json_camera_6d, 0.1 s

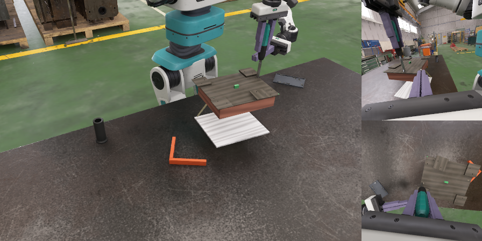R 306 -276 1196, -3 77 64, -90 26 -35, 27. L 320 -269 1357, -73 50 -45, -67 -44 60, 2. Base. Camera 802, 0 -81 -59
{"right": {"position": [0.306, -0.276, 1.196], "rotation": [0.438, 0.589, -0.680, -0.899, 0.260, -0.353], "gripper": 0.027}, "left": {"position": [0.320, -0.269, 1.357], "rotation": [-0.102, -0.744, -0.661, -0.671, -0.439, 0.598], "gripper": 0.002}, "base": [0.000, 0.000, 0.000]}

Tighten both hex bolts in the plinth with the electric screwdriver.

{"right": {"position": [0.305, -0.278, 1.196], "rotation": [0.441, 0.590, -0.676, -0.897, 0.260, -0.357], "gripper": 0.000}, "left": {"position": [0.320, -0.269, 1.357], "rotation": [-0.102, -0.743, -0.661, -0.671, -0.439, 0.598], "gripper": 0.000}, "base": [0.000, 0.000, 0.000]}
